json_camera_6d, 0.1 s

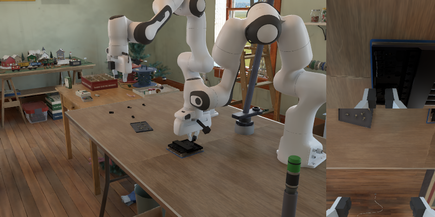R -206 -149 1545, 1 95 30, 53 25 -81, 80. L 142 137 1518, 2 95 30, -82 19 -54, 11. Camera 635, -2 -96 -30
{"right": {"position": [-0.206, -0.149, 1.545], "rotation": [0.849, -0.169, 0.500, 0.527, 0.246, -0.813], "gripper": 0.080}, "left": {"position": [0.142, 0.137, 1.518], "rotation": [0.567, 0.234, -0.790, -0.824, 0.188, -0.535], "gripper": 0.011}}

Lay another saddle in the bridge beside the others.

{"right": {"position": [-0.206, -0.149, 1.545], "rotation": [0.850, -0.169, 0.500, 0.527, 0.246, -0.813], "gripper": 0.080}, "left": {"position": [0.142, 0.143, 1.522], "rotation": [0.555, 0.236, -0.798, -0.832, 0.182, -0.525], "gripper": 0.007}}
